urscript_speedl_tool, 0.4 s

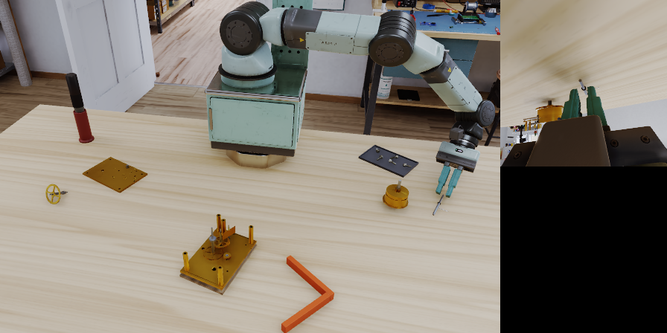R 509 690 901, -39 72 -57, 82 0 -57, 14. Camera 719, 0 56 83, 100 0 0

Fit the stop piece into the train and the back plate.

speedl(in_tool([0.010, 0.003, 0.012, 0.00, 0.00, 0.00]), a=5)
rq_move(218)
